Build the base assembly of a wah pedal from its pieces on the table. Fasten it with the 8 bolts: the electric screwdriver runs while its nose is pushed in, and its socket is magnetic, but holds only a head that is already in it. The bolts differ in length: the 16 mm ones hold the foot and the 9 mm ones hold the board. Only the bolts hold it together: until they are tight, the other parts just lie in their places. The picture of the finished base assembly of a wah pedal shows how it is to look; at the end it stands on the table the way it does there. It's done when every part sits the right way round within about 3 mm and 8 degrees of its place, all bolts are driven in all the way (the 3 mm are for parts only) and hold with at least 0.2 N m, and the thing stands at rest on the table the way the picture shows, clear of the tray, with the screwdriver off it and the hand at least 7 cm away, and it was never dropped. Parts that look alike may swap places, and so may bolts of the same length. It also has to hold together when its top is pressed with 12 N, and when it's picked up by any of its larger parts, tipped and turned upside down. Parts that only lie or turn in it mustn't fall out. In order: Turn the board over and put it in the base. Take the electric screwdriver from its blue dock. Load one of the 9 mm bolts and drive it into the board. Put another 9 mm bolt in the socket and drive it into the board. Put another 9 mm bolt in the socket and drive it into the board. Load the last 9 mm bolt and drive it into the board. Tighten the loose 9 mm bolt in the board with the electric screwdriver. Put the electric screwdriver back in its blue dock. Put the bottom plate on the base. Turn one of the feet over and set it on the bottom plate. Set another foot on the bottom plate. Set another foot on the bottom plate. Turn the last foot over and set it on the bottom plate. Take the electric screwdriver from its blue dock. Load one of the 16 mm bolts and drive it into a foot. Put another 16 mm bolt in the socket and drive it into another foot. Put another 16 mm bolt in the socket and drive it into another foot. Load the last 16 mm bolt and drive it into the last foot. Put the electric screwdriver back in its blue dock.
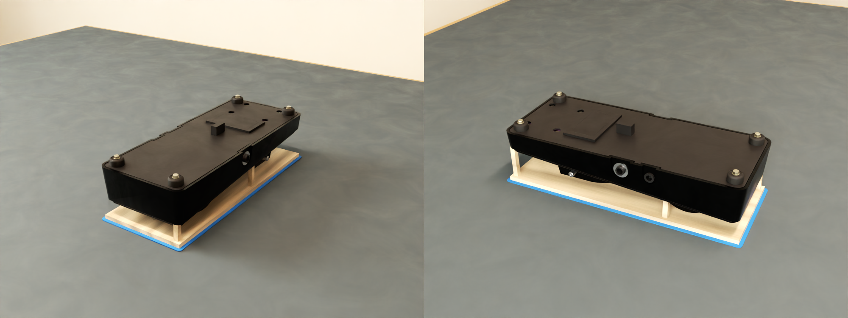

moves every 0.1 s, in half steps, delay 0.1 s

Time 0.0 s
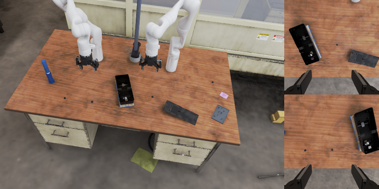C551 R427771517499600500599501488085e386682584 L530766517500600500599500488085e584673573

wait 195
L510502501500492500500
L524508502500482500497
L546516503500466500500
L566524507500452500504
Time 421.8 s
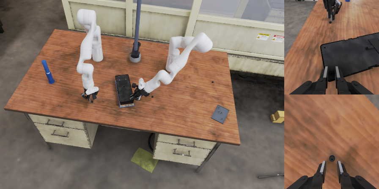C551 R425835503501600500417500445026e427695554 L502823502435576502503500600015e606708525

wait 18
L502502500500500500514
L502502500500500500511
hold
hold
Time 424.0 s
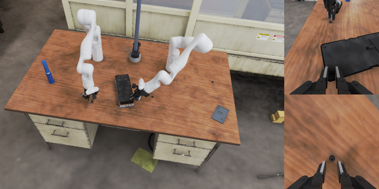C551 R425835503501600500417500445026e427695554 L502823502435576502503500600023e606709524

L498500500
hold
hold
hold
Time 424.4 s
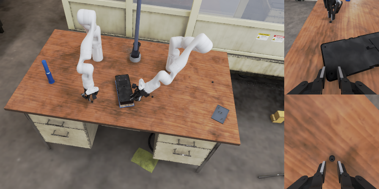C551 R425835503501600500417500445026e427695554 L502823502435576502503500600026e606709524

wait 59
R500508498
R500520496
R500526498
R500522500
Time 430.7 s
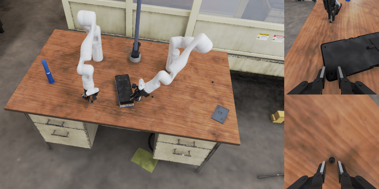C551 R425838503501600500417501445026e427696553 L502824502435576502503500600026e606709524

R500514500
hold
hold
R500498500500500500484
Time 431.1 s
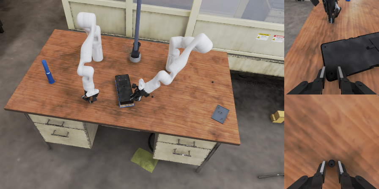C551 R425840503501600500417501445026e427698551 L502823502435576502503500600026e606709524

hold
hold
hold
hold
hold
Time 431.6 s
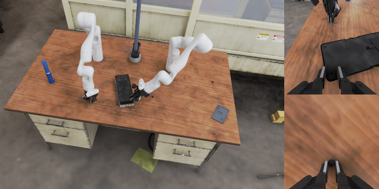C551 R425840503501600500417501445015e427698551 L502823502435576502503500600026e606709524

R500500500500500500494
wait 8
R502492500 L502494500
R504478504500498500500 L506480502500500498500
R515462515500490500500 L518474507503496490500
R531456536500476500500 L537482521505492480500
R548458558500462502500 L558500532508488469500
